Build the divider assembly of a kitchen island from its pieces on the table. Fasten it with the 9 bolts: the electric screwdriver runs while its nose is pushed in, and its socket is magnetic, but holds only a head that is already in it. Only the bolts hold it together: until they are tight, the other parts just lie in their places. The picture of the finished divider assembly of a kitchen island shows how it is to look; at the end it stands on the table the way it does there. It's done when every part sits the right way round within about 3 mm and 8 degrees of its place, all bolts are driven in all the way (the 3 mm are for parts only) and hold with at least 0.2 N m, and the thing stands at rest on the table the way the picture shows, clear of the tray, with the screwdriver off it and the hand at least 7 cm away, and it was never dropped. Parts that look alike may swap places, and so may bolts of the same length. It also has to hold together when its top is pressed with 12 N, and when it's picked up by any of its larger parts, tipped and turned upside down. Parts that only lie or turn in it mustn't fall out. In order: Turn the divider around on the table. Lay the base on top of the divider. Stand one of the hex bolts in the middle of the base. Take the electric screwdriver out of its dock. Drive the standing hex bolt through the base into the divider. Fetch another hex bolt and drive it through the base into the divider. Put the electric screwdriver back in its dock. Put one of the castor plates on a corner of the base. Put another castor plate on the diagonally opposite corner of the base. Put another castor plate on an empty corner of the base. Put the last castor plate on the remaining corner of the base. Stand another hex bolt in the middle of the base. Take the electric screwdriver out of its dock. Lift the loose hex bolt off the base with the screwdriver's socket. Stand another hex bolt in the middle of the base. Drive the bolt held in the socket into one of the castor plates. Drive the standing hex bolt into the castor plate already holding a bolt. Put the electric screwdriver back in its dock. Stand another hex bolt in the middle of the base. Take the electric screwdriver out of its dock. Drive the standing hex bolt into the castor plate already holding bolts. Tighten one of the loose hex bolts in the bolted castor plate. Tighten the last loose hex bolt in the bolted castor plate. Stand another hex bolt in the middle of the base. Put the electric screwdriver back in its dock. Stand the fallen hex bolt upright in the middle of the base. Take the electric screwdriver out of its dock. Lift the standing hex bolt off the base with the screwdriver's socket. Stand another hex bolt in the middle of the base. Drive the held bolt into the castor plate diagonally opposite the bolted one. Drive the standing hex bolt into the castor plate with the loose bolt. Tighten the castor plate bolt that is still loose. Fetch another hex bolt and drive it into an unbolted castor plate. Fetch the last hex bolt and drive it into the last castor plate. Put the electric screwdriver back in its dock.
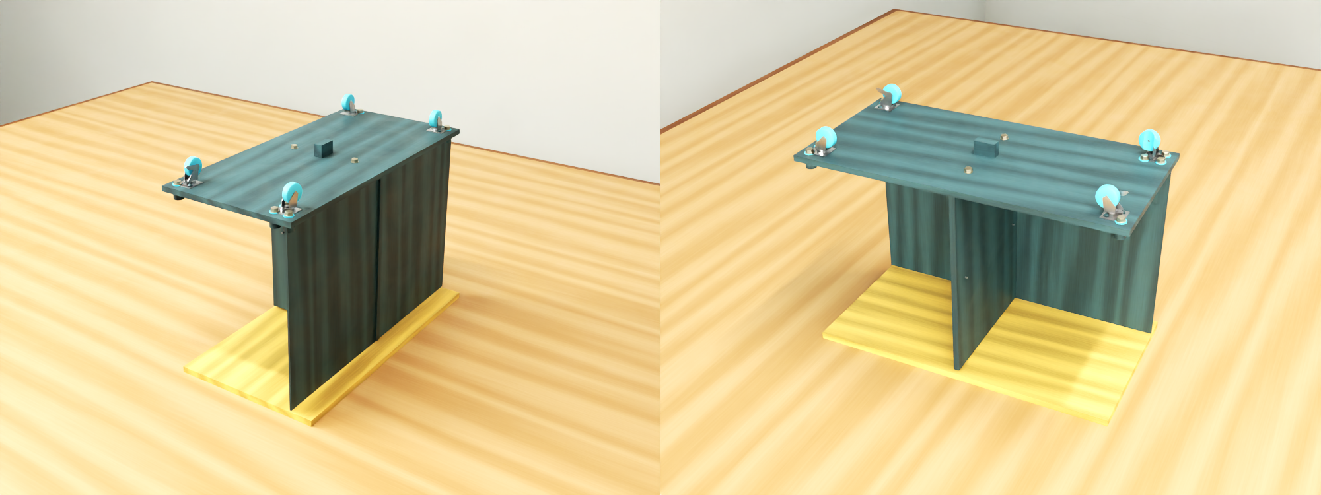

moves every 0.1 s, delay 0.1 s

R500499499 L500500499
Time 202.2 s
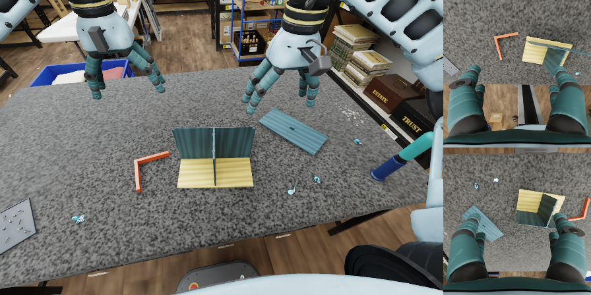C552 R528557329502600495402501481112t519434631i519566631m481566631r481434631e592537304 L448558338501600499598499518112t519566631i519434631m481434631r481566631e406533283 E490552

hold
hold
hold
L500499498
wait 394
E503501
E516510
E535520
E544526
E536521
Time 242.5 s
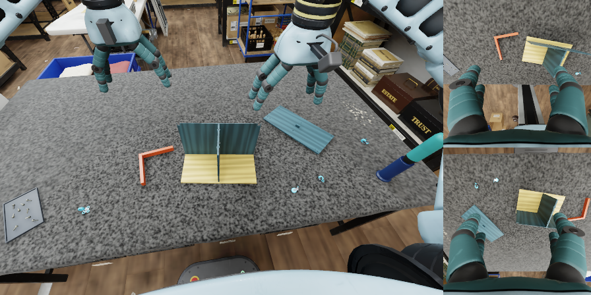C554 R534557328502600494401501487112t519434631i519566631m481566631r481434631e596536299 L454557341501600499599499512112t519566631i519434631m481434631r481566631e409532288 E493554

hold
hold
hold
hold
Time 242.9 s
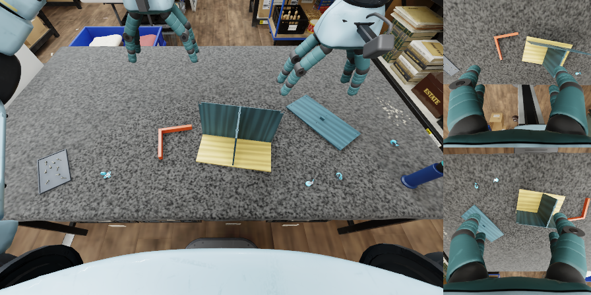C558 R545556324501600494400501499112t519434631i519566631m481566631r481434631e604535288 L468556347501600499600499500112t519566631i519434631m481434631r481566631e417531300 E500558

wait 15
Lt500498500i500502500m500502500r500498500
R506501501500494500500e504498496 L502500498500494500500t500496501i500505502m500505502r500495502e501496499
R516502505500486500500e509494489 L505500497500486500500t500492503i500513504m500513504r500487504e501489497
R530503510500474500500e515491482 L510501496500475500500t500483504i500527505m500527505r500473505e502481495
R542504514500464500500e518490477 L514502496500465500500t500475504i500539503m500539503r500461503e504475493
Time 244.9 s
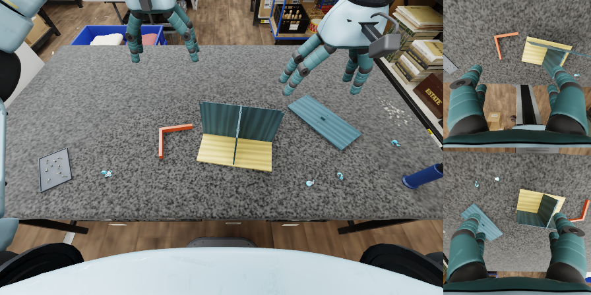C558 R547556325502600494400501494112t519434631i519566631m481566631r481434631e605534286 L469556347501600499600499505108t519562632i519438633m481438633r481562632e417530300 E500558

R549505517501458500500e518490475 L516502495501457500500t500477502i500536500m500536500r500463500e506471491
R552506518501455500500 L517502495501453500500t500479499i500533495m500533495r500467495
R546505516501460500500 L516502495501452500500t500512495i500482495m500482495r500518495e510482495
R537504512501467499500 L517502495500452499500t500501496i500487496m500487496r500513496
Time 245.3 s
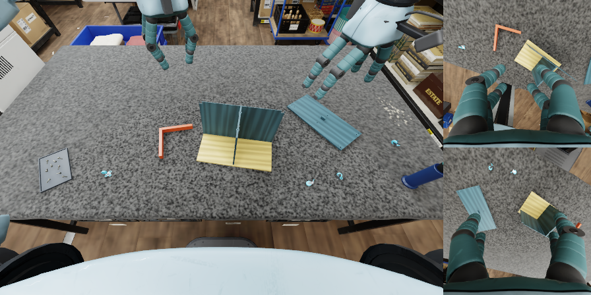C558 R561558330503600495411501454112t519434631i519566631m481566631r481434631e611532279 L473557346500600500589500546042t519536636i519477635m481477635r481522635e418522298 E500558

R524502508501478499500 L517503495500452499500t500513496i500473497m500473497r500528497
L517503494500451499500t500498499i500494498m500494498r500507498
L517503494500451500500t500504499i500491499m500491499r500509499
R501499499 L518504494500451500500t500498500i500499500m500499500r500500499
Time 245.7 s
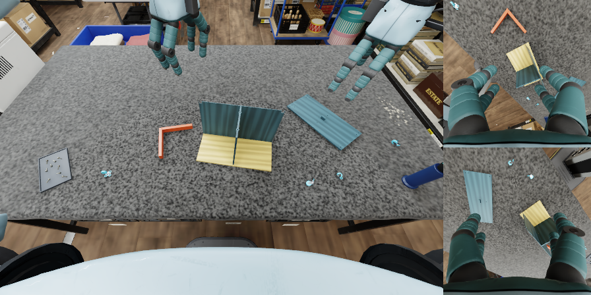C558 R571559333504600497429501430112t519434631i519566631m481566631r481434631e613533276 L479558345501600500554499584069t519544631i519459632m481459632r481542632e421519297 E500558

L518504494500451500500t500498500i500504500m500504500r500496500
L518504495500452500500t500493499i500512499m500512499r500488499
L517504495500452500500t500485498i500525496m500525496r500476497
L517504495500452499500t500476496i500536491m500536491r500465491
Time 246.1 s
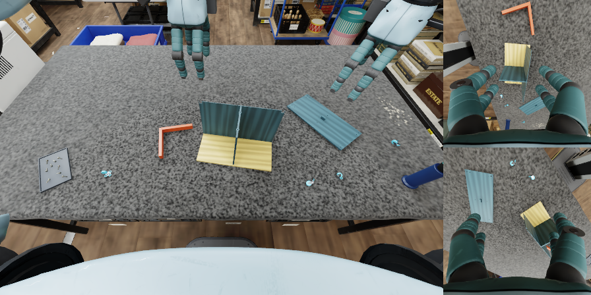C558 R571559333505600497430501429112t519434631i519566631m481566631r481434631e613533276 L485560343500600501502499600064t519541631i519461631m481461631r481539631e425517297 E500558

L517504495500451500500t500498500i500498500m500498500r500502500e514492499
L517504495500451500500t500502501i500491502m500491502r500508502
L517503495500451500500t500507502i500484504
L517503494501452500500t500499501i500497502m500497502r500503502
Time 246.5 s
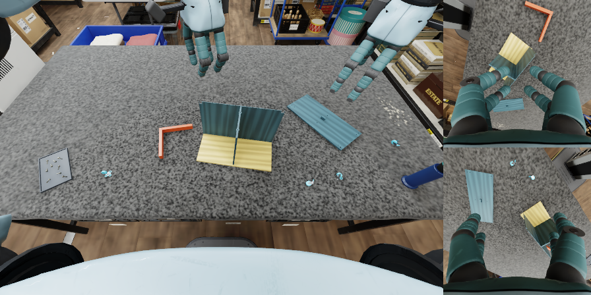C558 R571559333505600497430501429112t519434631i519566631m481566631r481434631e613533276 L490561342500600501451499587038t519530630i519476630m481476630r481525630e430515297 E500558

L517504494501452500500t500497500i500506500m500506500r500494500
L518506494500452499500t500491498i500517496m500517496r500483496
L518512494500455499500t500483496i500527491m500527491r500473491
L519520495500460499500t500478493i500532486m500532486r500468486
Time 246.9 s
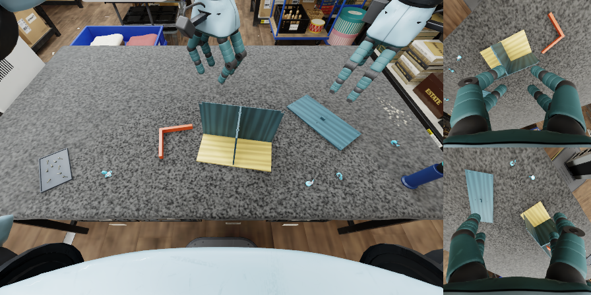C558 R571559333505600497430501429112t519434631i519566631m481566631r481434631e613534276 L496563341499600501414499550035t519528630i519476631m481476631r481524631e434513297 E500558

L520530494500471500500t500503502i500491503m500491503r500509503
L521540494500483500500
L522548493
L522553493t500505501
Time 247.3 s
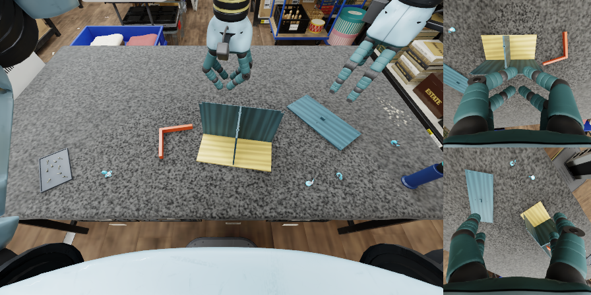C558 R571559333505600497430501429112t519434631i519566631m481566631r481434631e613533276 L503571339498600500401498516017t519520630i519487628m481485629r481515629e439515298 E500558

L519549493
L515541493
L510527495
hold
